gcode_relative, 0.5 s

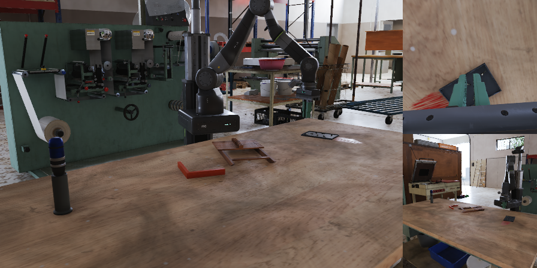R 431 344 107, 0 -1 -100, -99 -11 0, 11. Base. Camera 1902 -624 420, -93 29 -23, 30 95 -1

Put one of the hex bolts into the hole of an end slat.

G91 G1 X-6.2 Y82.1 Z-7.1 A0.0 B0.1 C22.5 S10.6
